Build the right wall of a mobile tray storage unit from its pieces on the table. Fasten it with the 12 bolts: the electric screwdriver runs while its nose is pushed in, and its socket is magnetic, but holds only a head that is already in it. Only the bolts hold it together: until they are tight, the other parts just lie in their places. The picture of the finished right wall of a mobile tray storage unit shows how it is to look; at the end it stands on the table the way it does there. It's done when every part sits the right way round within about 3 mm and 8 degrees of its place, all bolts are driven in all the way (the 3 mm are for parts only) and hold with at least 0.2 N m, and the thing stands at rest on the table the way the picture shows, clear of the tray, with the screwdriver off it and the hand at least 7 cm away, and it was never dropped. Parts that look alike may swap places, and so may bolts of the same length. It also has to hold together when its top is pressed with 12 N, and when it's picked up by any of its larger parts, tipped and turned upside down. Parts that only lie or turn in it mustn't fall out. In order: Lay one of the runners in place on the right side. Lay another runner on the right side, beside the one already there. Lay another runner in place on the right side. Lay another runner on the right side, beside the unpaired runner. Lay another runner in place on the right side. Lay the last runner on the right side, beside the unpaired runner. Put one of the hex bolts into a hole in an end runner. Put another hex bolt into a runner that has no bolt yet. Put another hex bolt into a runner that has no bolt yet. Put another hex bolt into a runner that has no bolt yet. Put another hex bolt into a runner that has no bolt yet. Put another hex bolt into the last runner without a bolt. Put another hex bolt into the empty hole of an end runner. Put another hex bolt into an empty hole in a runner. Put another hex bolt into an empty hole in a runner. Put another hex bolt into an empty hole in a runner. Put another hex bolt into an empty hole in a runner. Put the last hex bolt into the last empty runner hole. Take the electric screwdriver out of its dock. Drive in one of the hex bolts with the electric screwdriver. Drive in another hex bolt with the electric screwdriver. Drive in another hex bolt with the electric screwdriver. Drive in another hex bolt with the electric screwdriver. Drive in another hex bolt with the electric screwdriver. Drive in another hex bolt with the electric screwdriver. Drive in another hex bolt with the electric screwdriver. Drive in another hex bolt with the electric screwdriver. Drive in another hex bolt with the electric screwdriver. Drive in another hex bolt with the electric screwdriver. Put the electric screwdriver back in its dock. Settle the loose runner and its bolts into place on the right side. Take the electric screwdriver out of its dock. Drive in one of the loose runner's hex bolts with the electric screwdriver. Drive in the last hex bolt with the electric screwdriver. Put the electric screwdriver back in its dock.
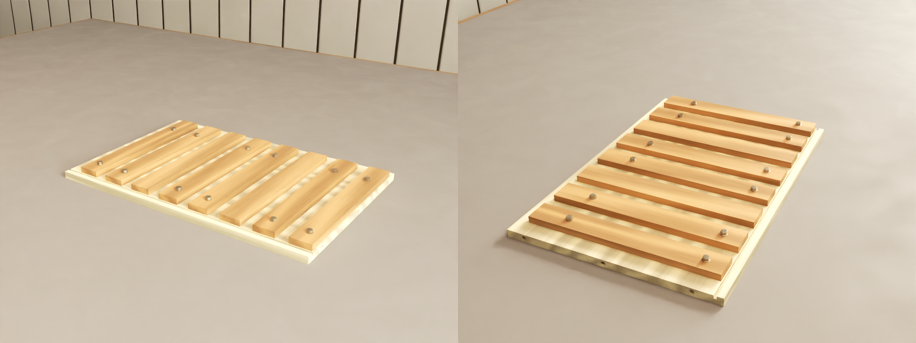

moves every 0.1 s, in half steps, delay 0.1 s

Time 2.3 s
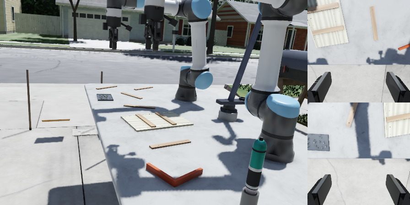C515 R447527602500600501529501404085 L496518510500600500529500404085

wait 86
R500486500
R500466500500500500477
R517476506504504499500
R542514512509510497500
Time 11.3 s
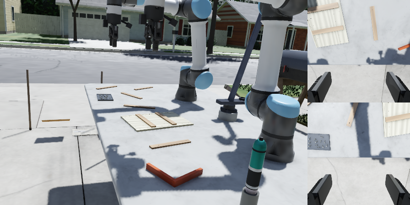C515 R447523603500600501528501404073 L496518510500600500529500404085

R561550513513514498500
R563572514515516499500
R563584514515514499500
R565590515515514499500
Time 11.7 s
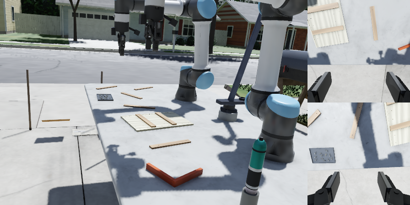C515 R460535606503599511518510402062 L496518510500600500529500404085

R561586513513514500500
R556586514512512502500
R556590514514512502500
R553588511512512502500
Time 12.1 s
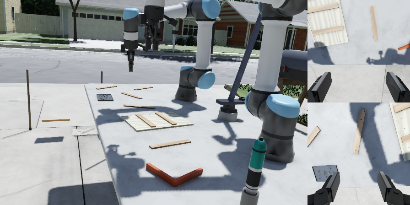C515 R473554609504598521508520402062 L496518510500600500529500404085

R551590510511510504500
R551592512511508504500
R547586511510508503500
R541578509509508505500
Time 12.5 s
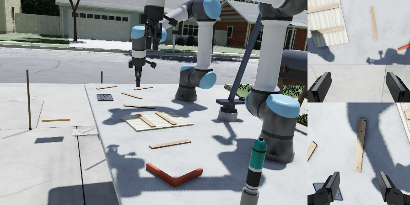C515 R484574611504596529501529404062 L496518510500600500529500404085

R534564507507506504500
R526552504505504504500
R520538502503504503500
R514526502
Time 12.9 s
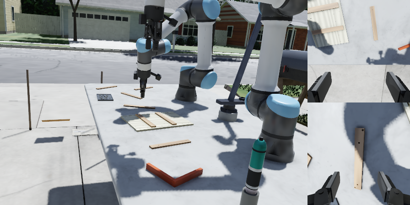C515 R491587613502594534495534406062 L496518510500600500529500404085

R506514502502500501500
R502506501
hold
hold
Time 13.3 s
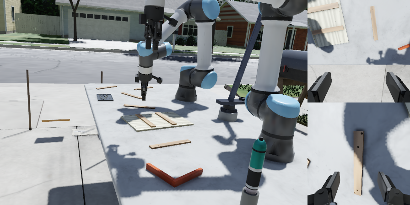C515 R492590613502594535495535407062 L496518510500600500529500404085

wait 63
R502500501498502499480
R505508504492502499500
R510518509484502499500
R517528520475502500500
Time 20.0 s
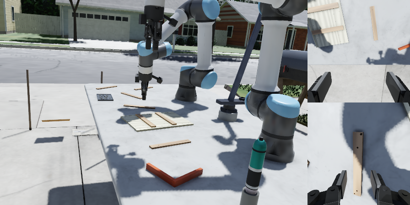C515 R493591613502594533494533406043 L496518510500600500529500404085

R522534524466502502500
R520536523465502504500
R517534520469502505500
R512532514478500503500
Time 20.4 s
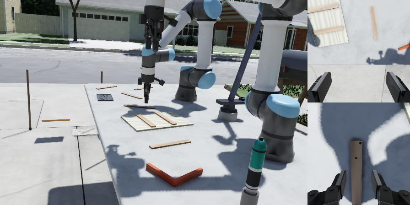C515 R497598618502599511492512401042 L496518510500600500529500404085

R506528508489500503500
R503522503
R501518503
R499512502
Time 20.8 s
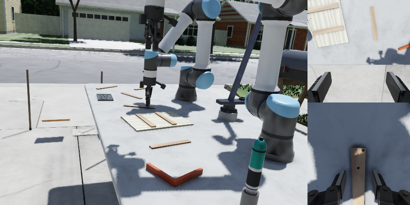C515 R499604620500600501492501400042 L496518510500600500529500404085

R500508500
R500504500
R500504500500500500460
R500502500500500500460
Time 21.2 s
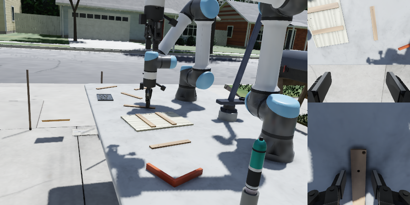C515 R499606620500600501492501400042 L496518510500600500529500404085

R500500500500500500468
R500502500
hold
hold
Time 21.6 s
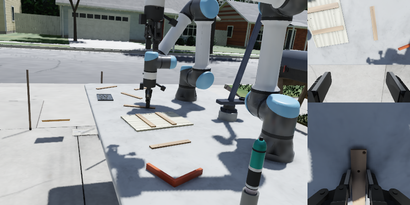C515 R499606620500600501492501400023 L496518510500600500529500404085

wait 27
R500500500
R500488500 L500488500
R500468500 L500470500
R498440493501502490500 L507462519497498510500
R497416482505506472500 L514470549493496523460
R495406471508512454500 L522488574490494537460
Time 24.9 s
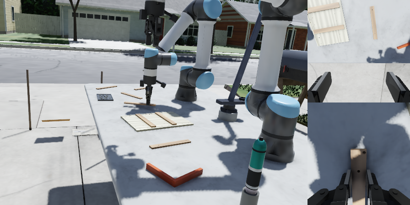C515 R499599619502600501491501400023 L497513511498600499529500404085

R492408460511516439500 L524508588492492544460
R491416455515520429500 L526520595497490549481
R490420453518522426500 L528526595502490551500
R488424452519524426500 L528530595509492551500
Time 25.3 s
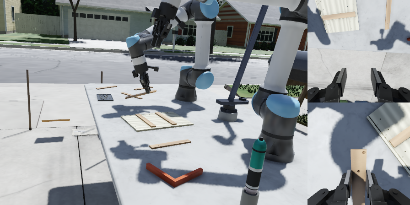C515 R497580612541591506483514403023 L501514529469595493534504406042

R488428452519524426500 L529534598513492550500
R490432453521526427500 L530538596519492550500
R490434453525528428500 L531540594525492548500
R488438452529528429500 L527544593530494545500
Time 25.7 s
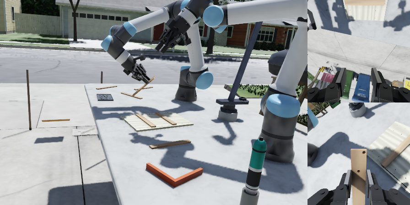C515 R495564602580559506479538410023 L507520550437578497536525410042

R486440451531526430500 L525546592535494543500
R486446453532526433500 L524548588538496539500
R485450455533524437500 L527550586540498538500
R486458458531522443500 L526552584541498534500
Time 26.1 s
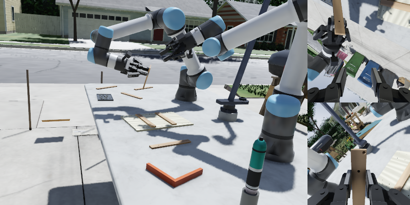C515 R493550592599516497487565425023 L513529569416554508528555421042

R489466463527518450500 L521552578543500531500
R490474472521514461500 L503546564534502524500
R492480479518510470500 L483538547524502516500
R494486486513508479500 L469528532514502509500
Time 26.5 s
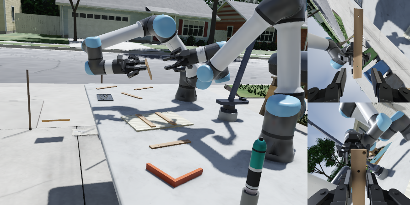C515 R490542584597483484504580441023 L517540585407531520514580441042

R495494490509506486500 L467518517
R497498495 L472510508501500503500
R501498498501500496500 L482506505
L491502501
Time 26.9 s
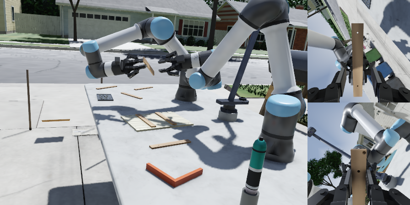C515 R489540581594474478510584446023 L510544590406526522511583446042

hold
hold
hold
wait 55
L493502502
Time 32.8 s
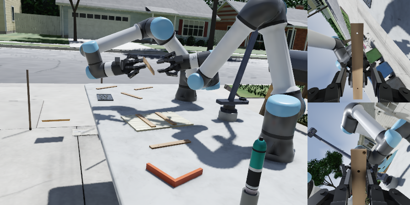C515 R489540581594474478511584446023 L509544590406526522510584446042

L479504506
L470504509
L470504507
L473506506
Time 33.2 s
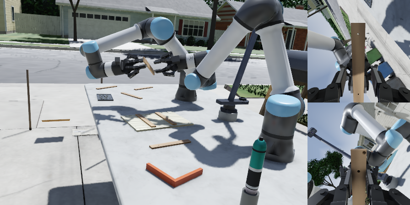C515 R490540581594474478511584446023 L505545592406526522511584446042

L480506504
L486502504
L492502504
L495502503
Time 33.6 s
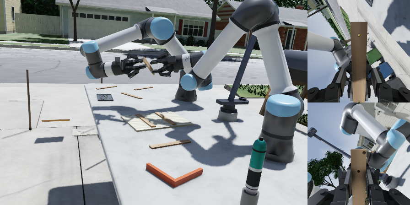C515 R490540581594474478511584446023 L501546592406526522511584446042

L497502501
L498500499
L498500499500500500481
hold
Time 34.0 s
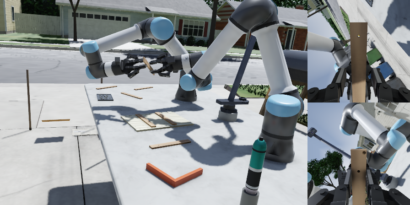C515 R490540581594474478511584446023 L500546593406526522511584446042

hold
hold
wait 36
R500500500500500500519
hold
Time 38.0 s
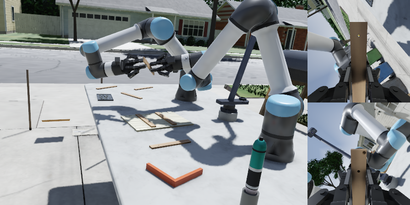C515 R489540581594474478511584446023 L500546593406526522511584446023

hold
hold
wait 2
R497502501
R482504505
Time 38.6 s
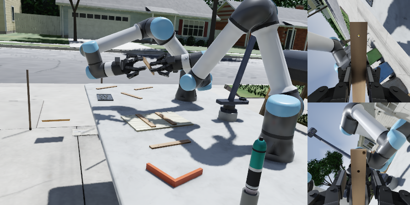C515 R489540581594474478511584446042 L500546593406526522511584446023

R463510509
R447518527496500507500
R439524546491496516520 L502500501
R455528569484492529500 L518496497
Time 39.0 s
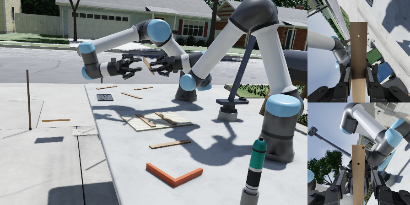C515 R482542584595475479510583445042 L500546593406526522511584446023

R479530590480488542500 L537492491503500499500
R494530603479486552500 L555498486506498487500
R498534602482484555500 L564514483511494472500
R498538602484482556500 L560532484519490456500
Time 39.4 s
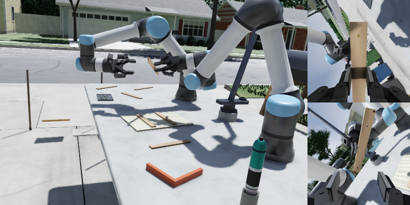C515 R476549602599500488492575435062 L507546591407529522514584448023

R498540598489482555500 L547550484523486442500
R498544598494482557500 L543560484523478436500
R498548598498484558500 L543564484523474436500
R497550596501484557500 L538564485520470439500
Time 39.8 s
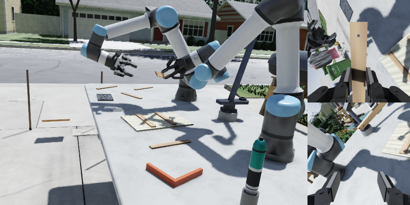C515 R475558624593537497473562426062 L518556588421558520550579465023

R497550594504486558500 L537566484517466440500
R497554594509486557500 L538568485513462441500
R496556591510488554500 L538568487510460444500
R496558591513490552500 L537568489507456446500
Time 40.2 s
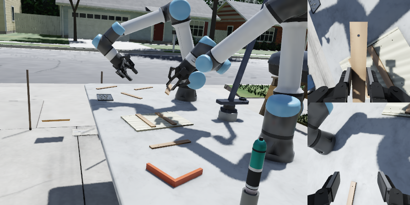C515 R474569644572570506458550424062 L526570584449585513585553492023

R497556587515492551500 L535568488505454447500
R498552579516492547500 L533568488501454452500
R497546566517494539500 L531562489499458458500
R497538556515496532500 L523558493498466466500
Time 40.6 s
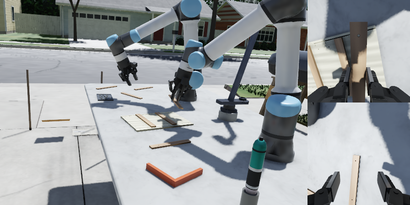C515 R474580661547587515447541426062 L533583582477597505595521522023

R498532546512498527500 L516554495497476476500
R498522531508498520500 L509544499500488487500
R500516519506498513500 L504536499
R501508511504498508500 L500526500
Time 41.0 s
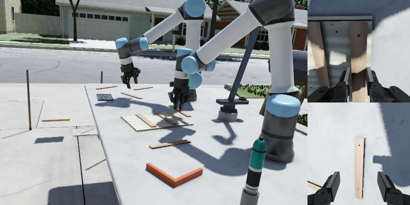C515 R473589673526593525440536428062 L538597581499600501590500544023

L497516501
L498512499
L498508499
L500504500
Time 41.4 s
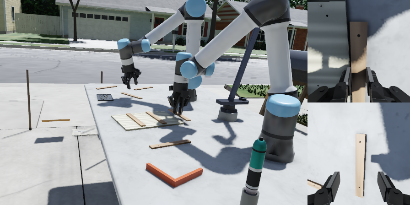C515 R473590674523594526439535429062 L538601581500600501590500544023

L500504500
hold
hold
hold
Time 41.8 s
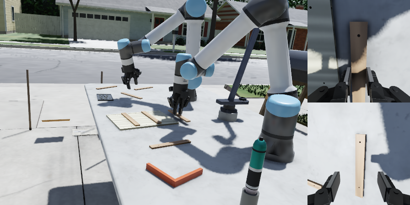C515 R473590674523594526440535429062 L538602581500600501590500544023

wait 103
L498498499
L492488499
L479478501
L455482502498500499500
L436492503
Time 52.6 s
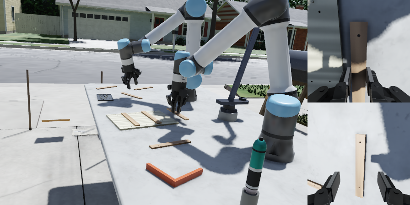C515 R473590674523594526439535429062 L535599581499600501590500543023

L434500502
L444502503
L457504503
L470506503
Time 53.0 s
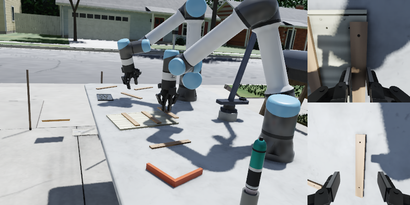C515 R473590674523594526440535429062 L522599581500600500590500544023

L483510501
L493510502
L497510501
L500508500
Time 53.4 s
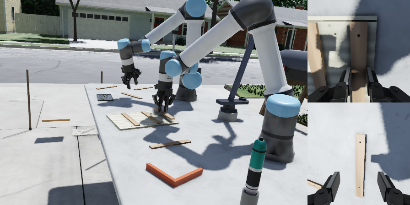C515 R473590674523594526439535429062 L518601582500600500590500544023

hold
L500502500
hold
hold
hold
